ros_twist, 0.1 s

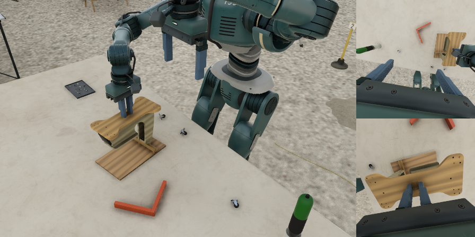R 521 6 196, 0 0 -100, 98 19 0, 17. L 481 260 462, 0 0 -100, 0 -100 0, 110. Base. Camera 902 787 800, -49 -64 -60, -79 61 0

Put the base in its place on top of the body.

right_twist: {linear: {x: 0.000, y: 0.000, z: 0.000}, angular: {x: 0.00, y: 0.00, z: 0.00}}
right_gripper: {position: 0.040}
left_twist: {linear: {x: 0.000, y: 0.000, z: 0.000}, angular: {x: 0.00, y: 0.00, z: 0.00}}
left_gripper: {position: 0.110}
cmd_vel: {linear: {x: 0.000, y: 0.000}, angular: {z: 0.00}}
